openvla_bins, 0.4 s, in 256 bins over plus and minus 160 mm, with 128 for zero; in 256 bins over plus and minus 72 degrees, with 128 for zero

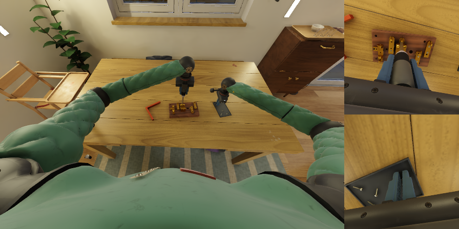R 373 -90 940, 0 54 84, -1 -84 54, 6. L 79 -152 787, 1 53 85, 100 3 -3, 31. Camera 762, 0 -54 -84

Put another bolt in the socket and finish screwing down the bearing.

129 132 117 128 128 128 1 128 128 128 128 128 128 49
